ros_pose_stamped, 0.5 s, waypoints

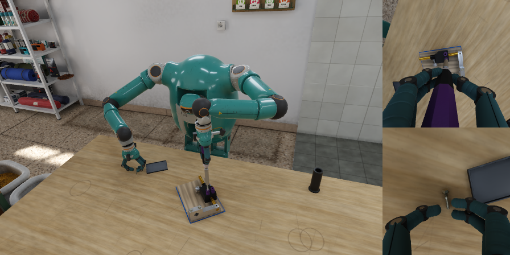R 407 -241 17, -1 4 -100, -34 94 4, 17, tips 0 -17 130, 12 17 131, -12 16 131. L 471 195 249, -2 0 -100, 87 49 -2, 16, tips 0 16 145, 12 -15 146, -12 -19 146. Base. Camera 1220 502 906, -77 -37 -53, -38 92 -9
right_pose: {position: {x: 0.4067, y: -0.2407, z: 0.0171}, orientation: {x: 0.172, y: -0.985, z: -0.019, w: 0.002}}
right_gripper: {position: 0.0168}
right_thumb: {thumb_x: 0.0000, thumb_y: -0.0174, thumb_z: 0.1297}
right_index: {index_x: 0.0115, index_y: 0.0166, index_z: 0.1309}
right_middle: {middle_x: -0.0115, middle_y: 0.0163, middle_z: 0.1310}
left_pose: {position: {x: 0.4713, y: 0.1954, z: 0.2493}, orientation: {x: -0.503, y: -0.864, z: 0.005, w: 0.010}}
left_gripper: {position: 0.0164}
left_thumb: {thumb_x: 0.0000, thumb_y: 0.0164, thumb_z: 0.1446}
left_index: {index_x: 0.0115, index_y: -0.0154, index_z: 0.1463}
left_middle: {middle_x: -0.0115, middle_y: -0.0189, middle_z: 0.1458}
base: {forward: 0.0000, left: 0.0000, turn_left: 0.000}

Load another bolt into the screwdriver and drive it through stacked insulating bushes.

right_pose: {position: {x: 0.4062, y: -0.2409, z: 0.0168}, orientation: {x: 0.172, y: -0.985, z: -0.019, w: 0.002}}
right_gripper: {position: 0.0171}
right_index: {index_x: 0.0115, index_y: 0.0167, index_z: 0.1309}
right_middle: {middle_x: -0.0115, middle_y: 0.0158, middle_z: 0.1309}
left_pose: {position: {x: 0.4710, y: 0.1940, z: 0.2458}, orientation: {x: -0.503, y: -0.864, z: 0.004, w: 0.010}}
left_gripper: {position: 0.0012}
left_thumb: {thumb_x: 0.0000, thumb_y: -0.0127, thumb_z: 0.1295}
left_index: {index_x: 0.0115, index_y: 0.0089, index_z: 0.1347}
left_middle: {middle_x: -0.0115, middle_y: 0.0054, middle_z: 0.1356}
